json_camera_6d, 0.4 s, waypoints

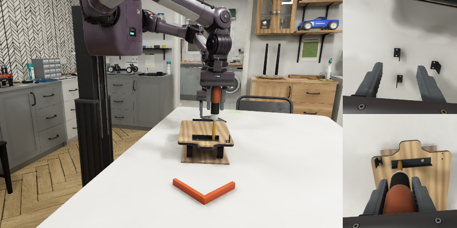R 153 -27 856, -1 97 25, -100 -3 8, 34. L 180 0 1230, -1 97 24, -100 -1 1, 50. Base. Camera 395, 1 -97 -25
{"right": {"position": [0.153, -0.027, 0.856], "rotation": [-0.083, 0.245, -0.966, -0.996, -0.031, 0.078], "gripper": 0.034}, "left": {"position": [0.180, 0.000, 1.230], "rotation": [-0.013, 0.244, -0.970, -1.000, -0.008, 0.011], "gripper": 0.050}, "base": [0.000, 0.000, 0.000]}

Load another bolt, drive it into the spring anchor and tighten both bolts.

{"right": {"position": [0.152, -0.025, 0.855], "rotation": [-0.084, 0.238, -0.968, -0.996, -0.025, 0.080], "gripper": 0.000}, "left": {"position": [0.180, 0.000, 1.229], "rotation": [-0.011, 0.243, -0.970, -1.000, -0.004, 0.011], "gripper": 0.050}, "base": [0.000, 0.000, 0.000]}
